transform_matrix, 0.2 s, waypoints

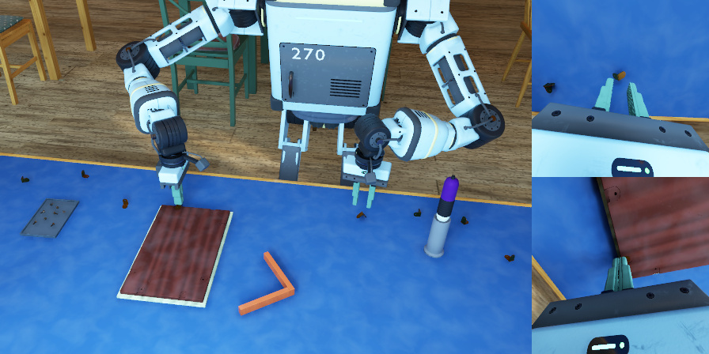R 444 -352 38, 0 0 -100, 100 3 0, 0. L 390 132 52, 1 0 -100, -17 -98 0, 26. Base. Camera 1452 56 878, -80 -14 -59, -17 99 0
right matrix: -0.029 1.000 0.005 0.444 1.000 0.029 0.004 -0.352 0.004 0.005 -1.000 0.038; gripper: 0.000
left matrix: 0.985 -0.173 0.005 0.390 -0.173 -0.985 -0.001 0.132 0.006 0.000 -1.000 0.052; gripper: 0.026
base: 0.000 0.000 0.000

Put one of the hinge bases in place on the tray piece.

right matrix: -0.028 1.000 0.006 0.447 1.000 0.028 0.003 -0.355 0.003 0.006 -1.000 0.037
left matrix: 0.985 -0.173 0.005 0.390 -0.173 -0.985 -0.001 0.132 0.005 0.000 -1.000 0.052
